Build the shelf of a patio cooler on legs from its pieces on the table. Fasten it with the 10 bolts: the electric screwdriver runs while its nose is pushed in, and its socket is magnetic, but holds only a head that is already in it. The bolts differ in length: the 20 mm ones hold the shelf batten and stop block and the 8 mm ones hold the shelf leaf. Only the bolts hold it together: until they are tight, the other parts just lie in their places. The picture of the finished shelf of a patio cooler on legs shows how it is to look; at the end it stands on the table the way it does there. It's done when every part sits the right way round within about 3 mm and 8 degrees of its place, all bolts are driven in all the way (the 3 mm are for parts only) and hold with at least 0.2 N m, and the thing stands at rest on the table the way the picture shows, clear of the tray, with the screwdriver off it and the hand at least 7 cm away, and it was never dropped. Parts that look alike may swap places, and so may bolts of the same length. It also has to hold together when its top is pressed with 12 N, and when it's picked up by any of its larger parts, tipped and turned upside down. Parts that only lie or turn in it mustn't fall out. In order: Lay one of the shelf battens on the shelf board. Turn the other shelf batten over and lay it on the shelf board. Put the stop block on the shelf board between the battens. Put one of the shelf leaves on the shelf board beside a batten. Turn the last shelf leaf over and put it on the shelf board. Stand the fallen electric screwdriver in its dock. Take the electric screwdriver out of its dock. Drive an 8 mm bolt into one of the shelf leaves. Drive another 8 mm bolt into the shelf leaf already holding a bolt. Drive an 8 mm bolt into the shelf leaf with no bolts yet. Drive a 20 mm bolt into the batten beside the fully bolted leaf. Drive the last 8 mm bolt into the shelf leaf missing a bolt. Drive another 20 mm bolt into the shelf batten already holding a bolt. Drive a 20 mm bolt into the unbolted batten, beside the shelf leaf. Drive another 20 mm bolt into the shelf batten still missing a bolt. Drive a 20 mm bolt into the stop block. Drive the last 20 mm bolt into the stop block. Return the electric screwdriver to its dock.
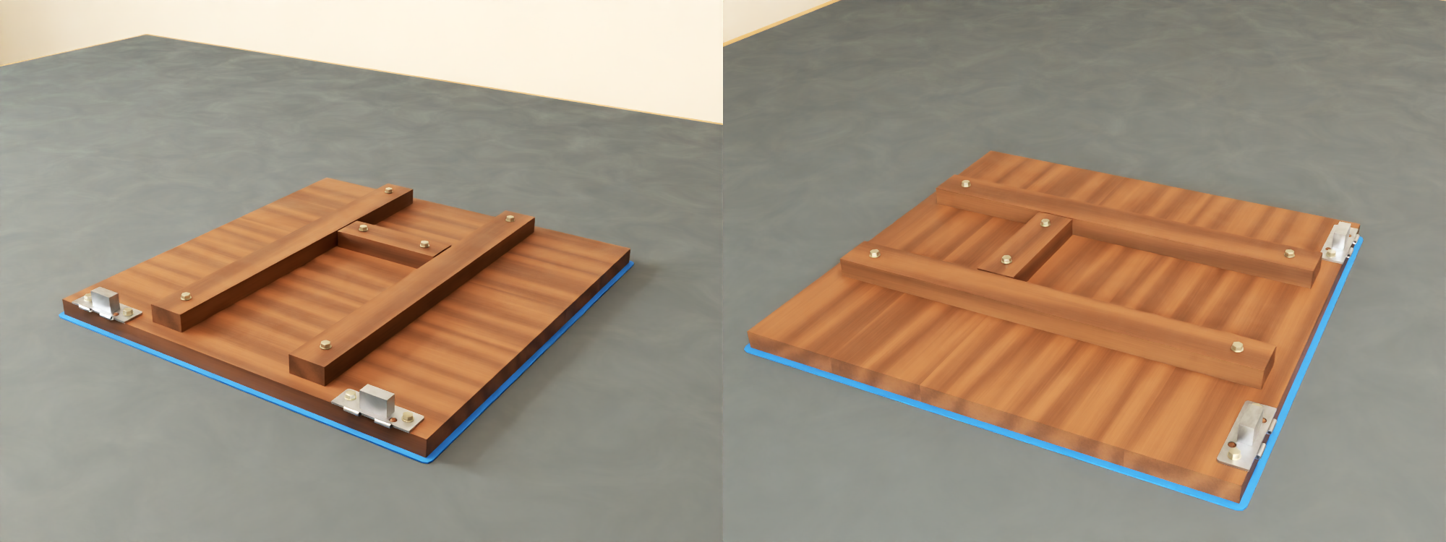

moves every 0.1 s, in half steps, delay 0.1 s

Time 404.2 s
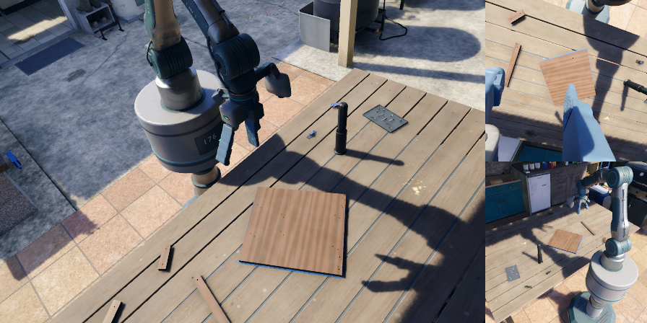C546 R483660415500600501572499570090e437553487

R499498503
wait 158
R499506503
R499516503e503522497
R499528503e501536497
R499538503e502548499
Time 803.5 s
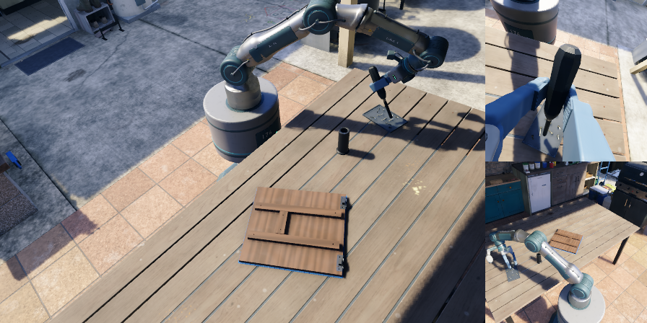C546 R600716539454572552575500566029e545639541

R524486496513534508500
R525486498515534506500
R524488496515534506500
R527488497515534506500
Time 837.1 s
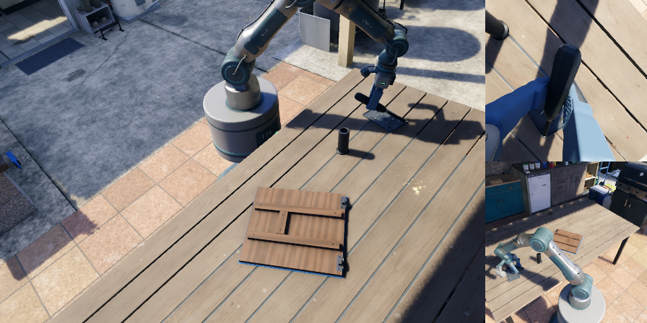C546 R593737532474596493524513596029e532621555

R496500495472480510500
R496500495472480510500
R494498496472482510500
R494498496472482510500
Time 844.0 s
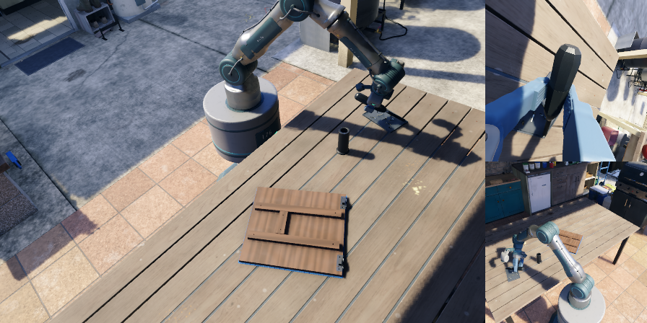C546 R595734534501584554551453572029e528623537

R494504496465482510500
R494502496466482512500
R496502495466482512500
R496502495466482512500
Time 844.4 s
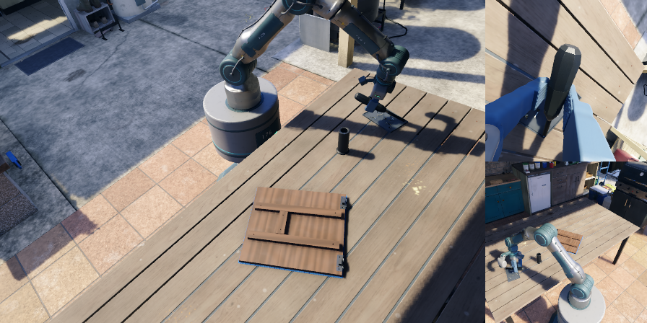C546 R594735534488594533543475587029e529621545

R494502496467482509500
R494502496467480509500
R496502495468480511500
R496500495468480511500
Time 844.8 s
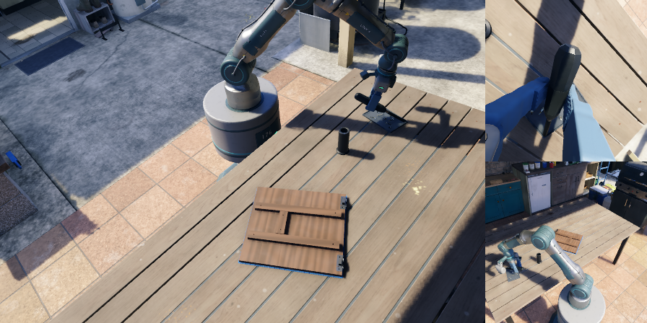C546 R593736533479597508532499595029e531620552

R494500496468478511500
R494500496468478511500
R496500495468478513500
R496498495468478513500
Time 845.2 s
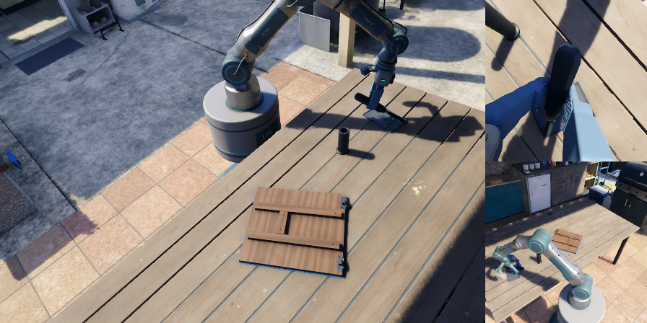C546 R593737532472594482518523596029e534621559

R496498495468478511500
R496498495470478510500
R497498497475482508500
R497496499487488506500
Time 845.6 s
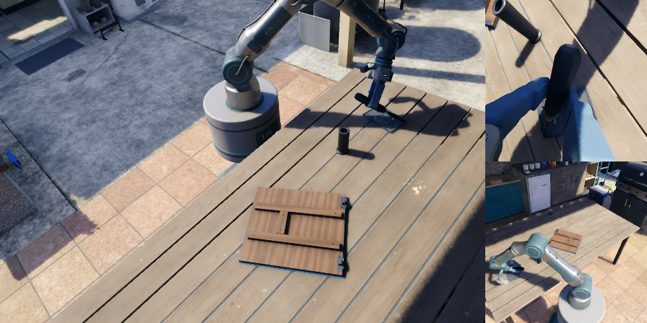C546 R592737530469585457502546589029e537623565

R498496501497494503500
hold
hold
hold
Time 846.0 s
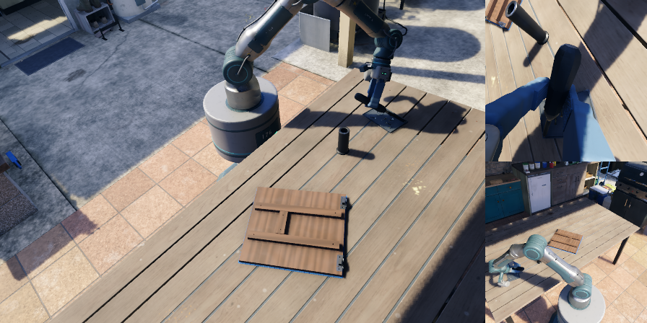C546 R592737530469582451498551586029e538624567

hold
hold
hold
hold
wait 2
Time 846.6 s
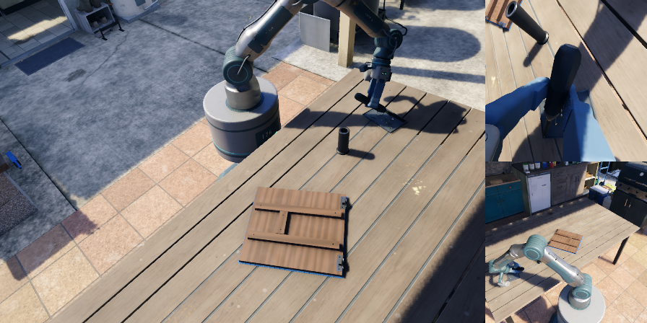C546 R592737530469582451498551586029e538624567

hold
hold
hold
hold
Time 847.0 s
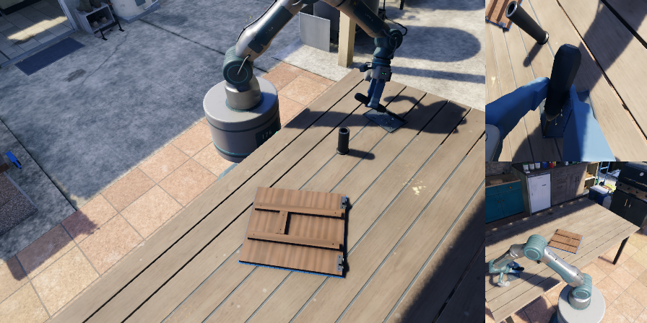C546 R592737530469582451498551586029e538624567

hold
hold
hold
hold
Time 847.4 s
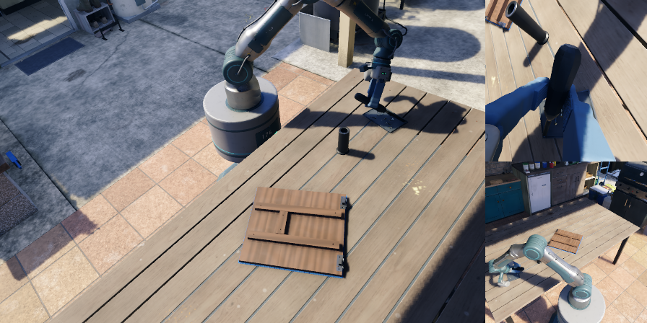C546 R592737530469582451498551586029e538624567

hold
R499496503508502499500
R502496506521510495500
R500496506529516492500
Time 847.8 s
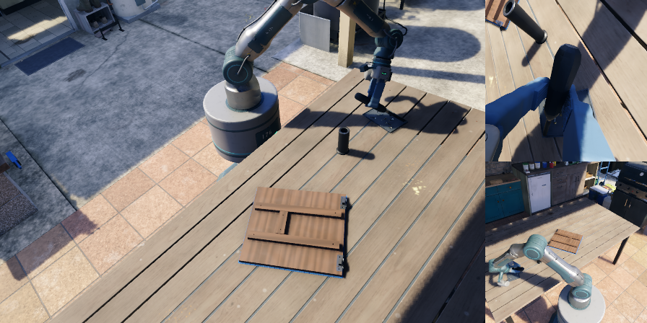C546 R592737531469584455499548588029e538624567

R500498506532520489500
R502496506532520489500
R502496506531518492500
R500494506531518492500
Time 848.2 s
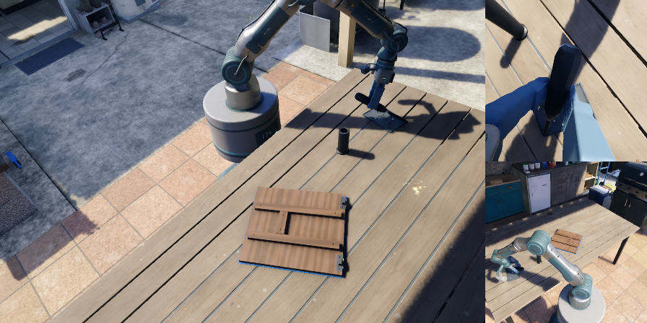C546 R593737532472594480515525595029e535622560

R500494506531518492500
R502494506533518491500
R502494506533520491500
R502494506531520492500
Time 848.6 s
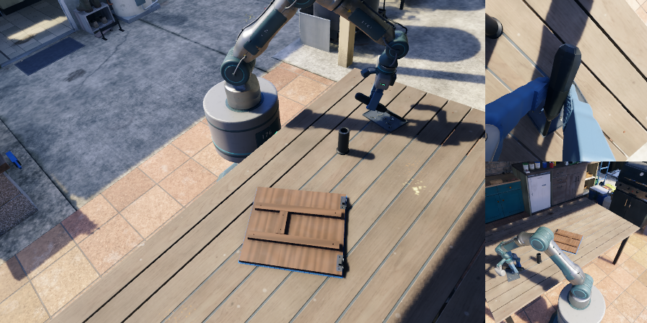C546 R594736533478597505530502595029e532621554

R501494504531518492500
R501494504533518491500
R501494502533518491500
R501492502531518492500
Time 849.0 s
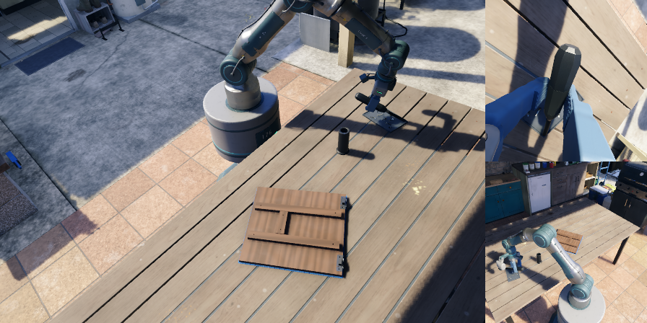C546 R595735534488595530542478588029e530621547

R501492502531518492500
R501492502533520491500
R499492503533520491500
R498494501523514494500
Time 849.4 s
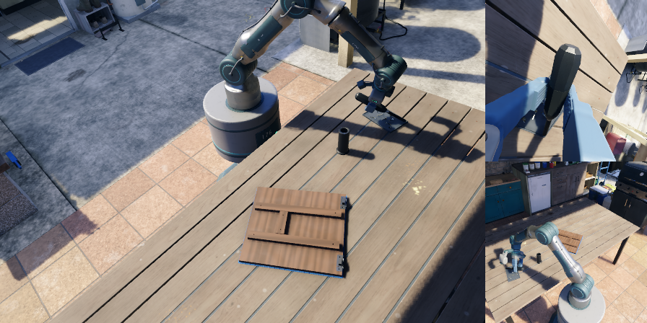C546 R596734534501586551551455574029e528622539

R498496501510506499500
R498496501
hold
hold
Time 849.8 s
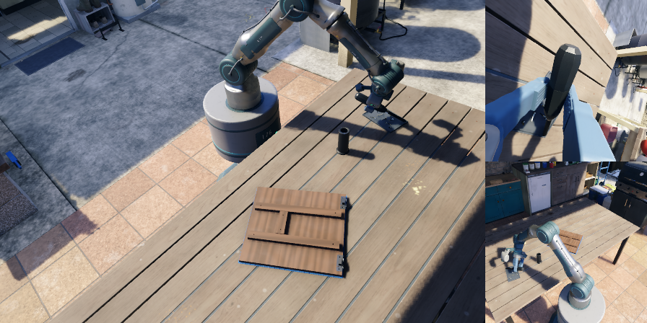C546 R596734534505582557553449568029e527623536

hold
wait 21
R494504502497500497500
R492510503491498492500
R488516502488496489500
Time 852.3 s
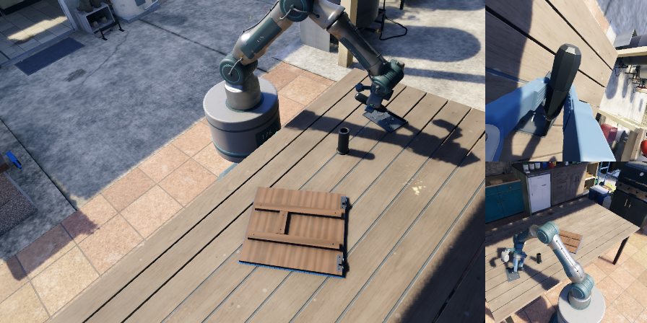C546 R596734534506582557552449569029e527623536

R488514502488496489500
R486508503491498492500
R488496502
R488488502
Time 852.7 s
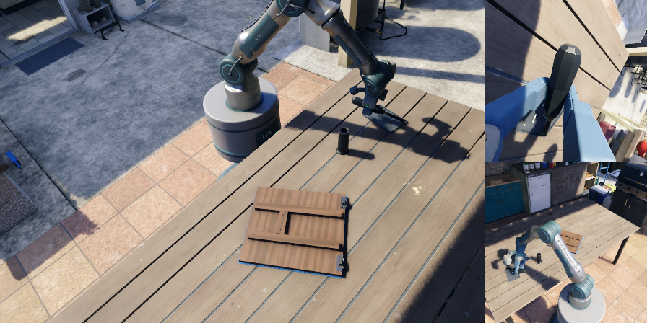C546 R594738535511586550547451574029e524619539

R489482504500498500500
R490476501498496501500
R492470496497494503500
R494470487495490510500
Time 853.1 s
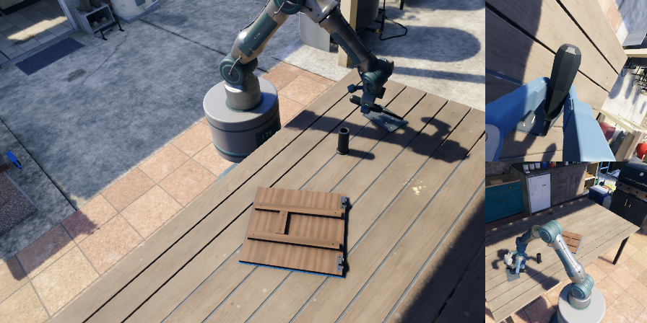C546 R592735535510586550546452575029e522618540

R493476479491486516500
R494480475487482519500
R495478474486478522500
R497476472486476522500
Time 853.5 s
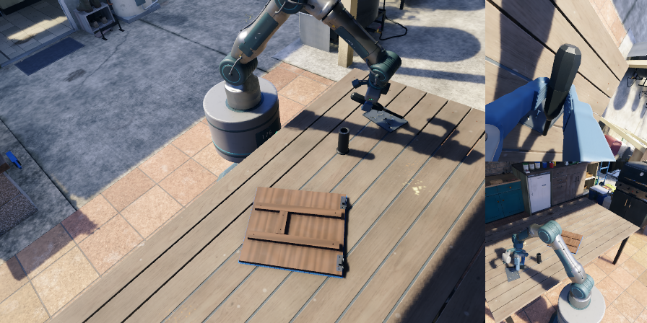C546 R591731532497589545543461581029e524618541

R498476469484476522500
R498474469484476522500
R499476471486476520500
R499478471486474520500
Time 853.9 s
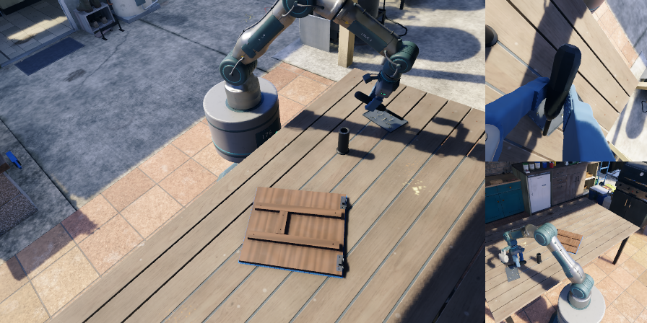C546 R591726525475591533533476591029e530623541

R499478471486474520500
R502478474486474520500
R504480473486474520500
R502482476487474517500
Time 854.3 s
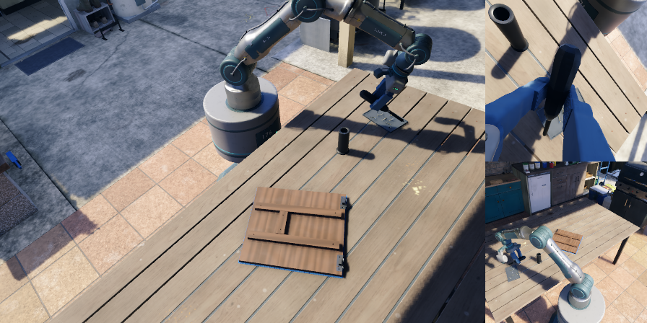C546 R591722519458589517518489598029e537629543

R503482478488478515500
R501484485491482511500
R501490489494488506500
R500494494497494503500
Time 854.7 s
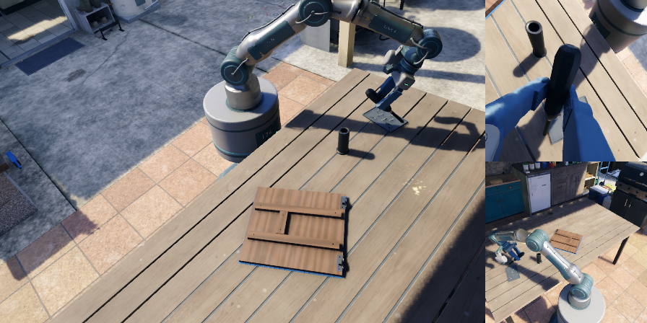C546 R592719515446584502502499600029e542634545

R499494496
hold
hold
hold
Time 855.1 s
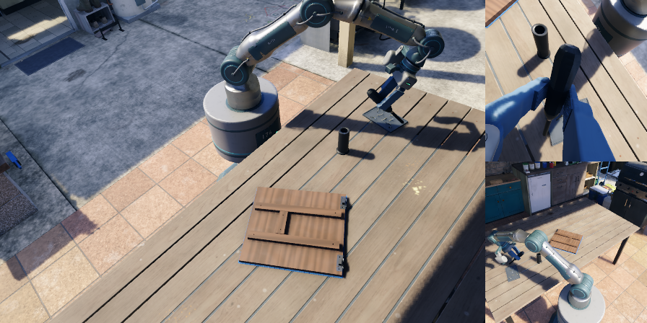C546 R593719514445584500500500600029e543635545

hold
hold
hold
hold
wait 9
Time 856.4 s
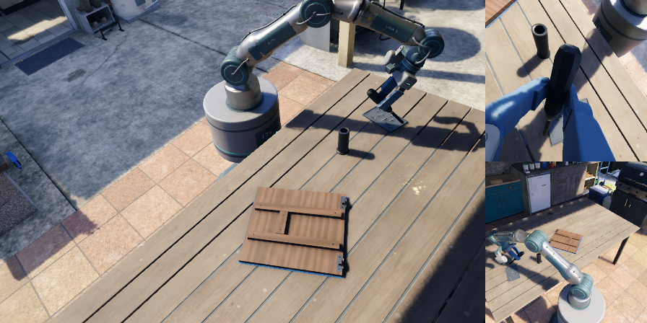C546 R593719514445584500500500600029e543635545

hold
hold
hold
hold
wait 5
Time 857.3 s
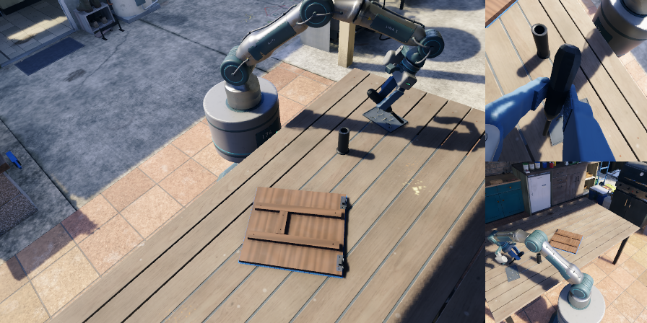C546 R593719514445584500500500600029e543635545

hold
hold
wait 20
R496494499
R490480491500498500500
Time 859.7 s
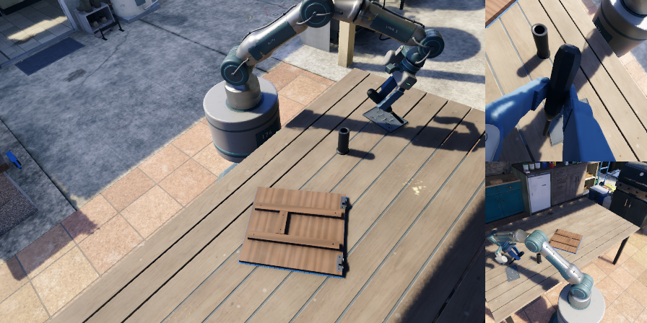C546 R593719514445584500500500600029e543635545

R485464475
R474462448499494504500
R461470422499490509500
R455480410498488513500
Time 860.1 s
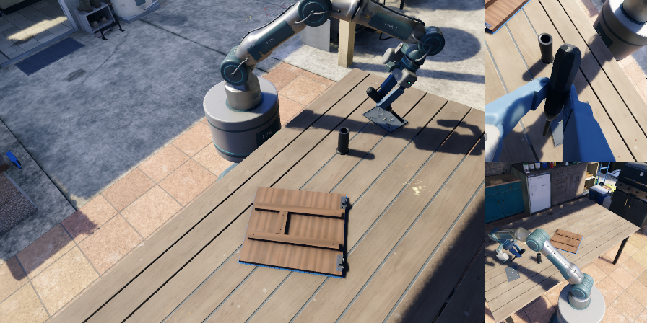C546 R590714509444583499497500600029e541633543

R453482404498486513500
R453484404497484516500
R453482404496484514500
R453486404496484514500
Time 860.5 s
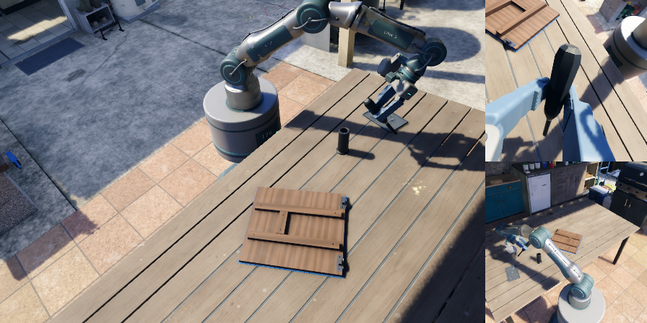C546 R581711489437577493488499599029e539635535

R450488403496484514500
R451488400494484515500
R451486400494484515500
R451486400494484515500
